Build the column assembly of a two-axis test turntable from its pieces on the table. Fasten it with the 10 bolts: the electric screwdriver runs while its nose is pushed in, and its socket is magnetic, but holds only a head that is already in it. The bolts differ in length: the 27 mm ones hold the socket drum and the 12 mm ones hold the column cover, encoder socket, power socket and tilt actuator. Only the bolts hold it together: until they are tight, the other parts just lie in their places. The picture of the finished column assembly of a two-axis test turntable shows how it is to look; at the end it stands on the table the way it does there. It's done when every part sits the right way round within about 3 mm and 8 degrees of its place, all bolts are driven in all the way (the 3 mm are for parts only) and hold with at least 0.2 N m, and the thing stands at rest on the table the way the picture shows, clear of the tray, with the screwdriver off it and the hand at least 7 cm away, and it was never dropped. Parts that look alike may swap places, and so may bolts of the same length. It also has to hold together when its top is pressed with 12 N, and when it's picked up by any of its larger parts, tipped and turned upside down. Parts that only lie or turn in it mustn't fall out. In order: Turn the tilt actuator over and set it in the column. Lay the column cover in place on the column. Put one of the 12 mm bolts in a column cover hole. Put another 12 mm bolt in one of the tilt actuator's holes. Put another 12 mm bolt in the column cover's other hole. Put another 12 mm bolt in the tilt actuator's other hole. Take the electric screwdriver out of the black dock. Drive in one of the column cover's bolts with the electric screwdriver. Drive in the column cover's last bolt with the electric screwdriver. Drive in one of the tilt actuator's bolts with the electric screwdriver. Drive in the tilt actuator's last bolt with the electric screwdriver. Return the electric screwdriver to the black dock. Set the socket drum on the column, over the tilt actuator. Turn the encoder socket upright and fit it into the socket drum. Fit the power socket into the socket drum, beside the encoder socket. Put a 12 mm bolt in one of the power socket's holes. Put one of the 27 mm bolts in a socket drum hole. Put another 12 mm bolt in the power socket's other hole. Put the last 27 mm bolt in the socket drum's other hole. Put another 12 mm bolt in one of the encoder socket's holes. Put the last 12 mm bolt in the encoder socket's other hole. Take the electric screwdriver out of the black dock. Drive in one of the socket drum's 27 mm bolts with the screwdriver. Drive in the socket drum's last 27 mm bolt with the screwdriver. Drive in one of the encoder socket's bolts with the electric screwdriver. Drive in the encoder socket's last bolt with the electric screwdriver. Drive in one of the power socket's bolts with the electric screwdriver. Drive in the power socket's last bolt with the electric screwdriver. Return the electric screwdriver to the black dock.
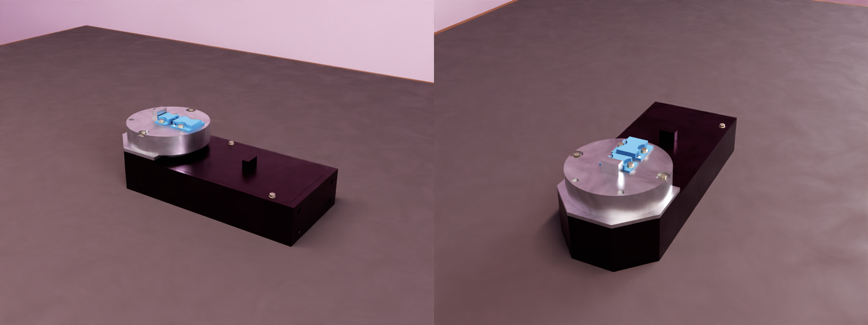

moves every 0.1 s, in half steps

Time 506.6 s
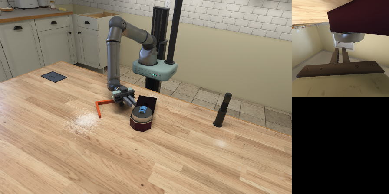C532 R492622438553496415585496553011e460556543

R492474506502498503504
R477480517506496505500
R460492530512496506500
R446504542517494510500
R438510551521492515500
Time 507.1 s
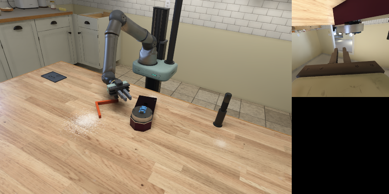C532 R483618444555506417583496555015e459548549

R433512554522490516500
R427514556522490516500
R423514557522490516500
R421516558520490517500
R423520557520490517500
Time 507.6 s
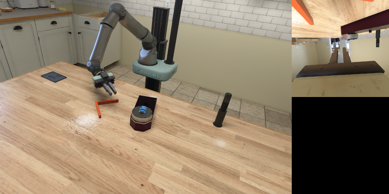C532 R463622460559532426579497562015e458540557

R424520556520492517500
R423518557520492517500
R423518557520490517500e500498503
R424516556520490517500
R429516555520492520500
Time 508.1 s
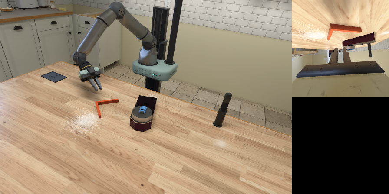C532 R442627475558555439574497568015e457539560

R425516557520492520500
R424514559519490519500
R421516558517490520500
R419518559518492521500
R418516560518492521500
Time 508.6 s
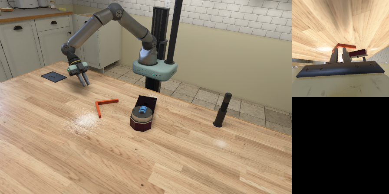C532 R420631491550575456568498573015e454541561

R417514563517490520500
R419516562517490520500
R421518561517492523500
R419514562517492523500
R416512564517492523500
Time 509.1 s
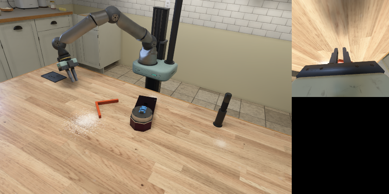C532 R398635509536589473562499579015e449546561

R416512562517492523500
R417512559514492522500
R417512556514490522500
R418512558515490524500
R420510556515492524500
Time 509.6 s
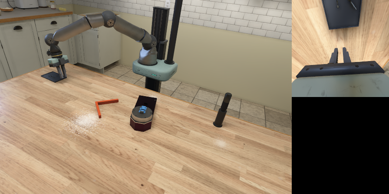C532 R375639525517598489555500584015e443553563

R422512555514492522500
R427520549511492522500
R440524539509494518500
R457524526507496512500
R476522515503498508500
